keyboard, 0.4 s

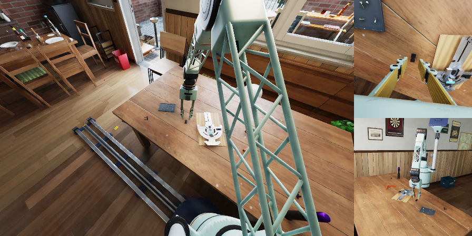R 76 752 582, -3 95 -31, 99 -1 -13, 42. Base. Head 34 53. Camera 1576, 0 80 60, 100 0 0

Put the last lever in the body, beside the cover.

> f2 w1 e1
